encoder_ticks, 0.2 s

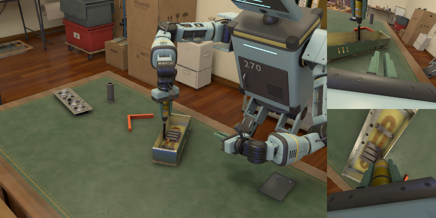R joints 120 29 -105 81 -82 77 -27, 580 -172 150, 1 3 -100, 97 -23 0, 32. L joints 60 28 -40 78 120 -73 96, 500 62 115, -17 -97 -18, -99 17 0, 12. Torso joints 422. Base. Camera 1550 775 918, -62 -62 -48, -71 70 2
3419,2381,849,2968,1111,2921,1745,32,2733,2363,1590,2939,3414,1219,3136,12,422,0,0,2048

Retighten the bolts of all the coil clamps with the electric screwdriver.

3416,2383,848,2971,1107,2918,1747,0,2733,2363,1590,2940,3414,1219,3137,12,422,0,0,2048
